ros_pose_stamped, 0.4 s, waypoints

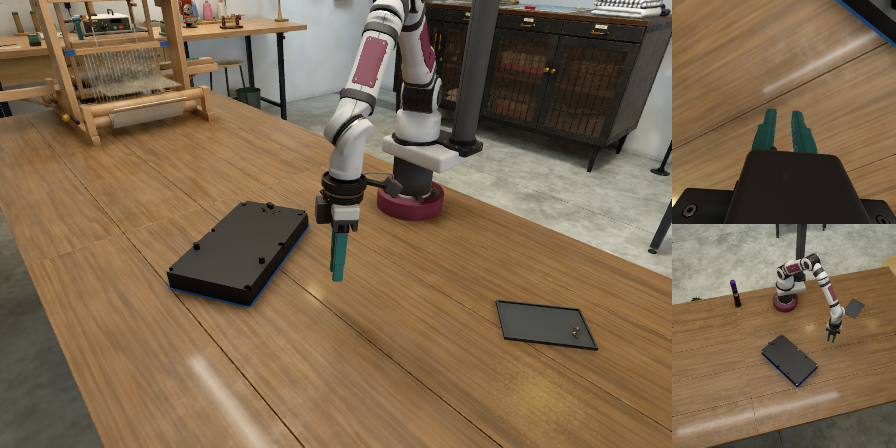R 410 176 91, 7 -1 -100, -54 -84 -2, 16. Camera 803 615 538, -57 -64 -52, -75 66 1
pose: {position: {x: 0.4100, y: 0.1759, z: 0.0914}, orientation: {x: -0.959, y: 0.280, z: -0.034, w: 0.003}}
gripper: {position: 0.0164}

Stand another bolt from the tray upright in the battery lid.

pose: {position: {x: 0.3340, y: 0.3245, z: 0.0792}, orientation: {x: -0.983, y: 0.181, z: -0.019, w: 0.008}}
